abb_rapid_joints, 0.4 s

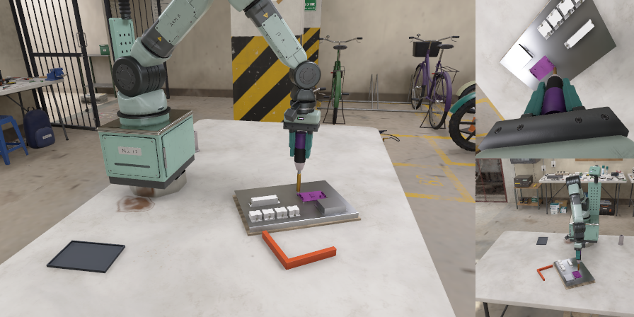R joints 12 43 18 104 -20 37 -67, 485 -17 923, 0 0 -100, -100 8 0, 33. Camera 550 -932 1271, -25 89 -37, 97 26 -2
MoveAbsJ [11.7,42.6,18.0,103.9,-20.2,36.7,-66.8], vmax, fine, tool0;
g_MoveTo 32.9;

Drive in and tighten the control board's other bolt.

MoveAbsJ [11.7,42.8,18.0,103.9,-20.3,36.5,-66.8], vmax, fine, tool0;
g_MoveTo 0.7;
